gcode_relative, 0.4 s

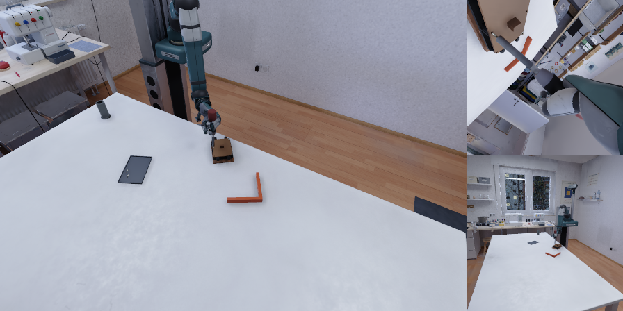R 510 -496 168, 14 -99 -2, 99 14 7, 0, tips 35 65 102, 20 40 65, 5 40 63. Base. Camera 942 -1101 780, -31 63 -71, 89 46 2

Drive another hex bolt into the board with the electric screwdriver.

G91 G1 X-2.6 Y1.2 Z-0.8
